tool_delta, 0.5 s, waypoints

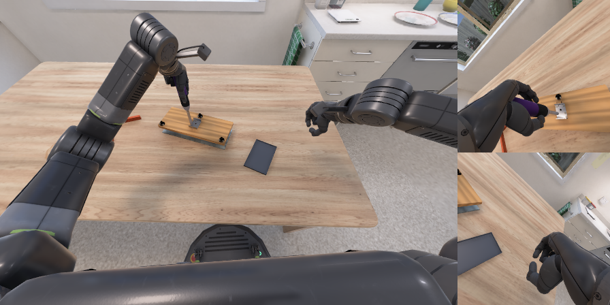R 274 397 344, 0 100 -1, -6 1 100, 1, tips 17 35 106, 18 59 107, 6 43 74, -10 40 66, -21 39 60. L -159 354 464, -5 100 -8, 10 -8 -99, 31, tips 20 -23 123, 24 -68 125, 6 -70 125, -11 -43 58, -22 -41 52. Base. Head -3 53. Camera 559, 0 85 53, 100 0 0

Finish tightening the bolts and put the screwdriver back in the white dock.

R500500500t500500500i500500500m500500499r500500500l500500500 L500500501500500500503t495500501i499496501m500500500r501503508l501501507 B500500500 E499500
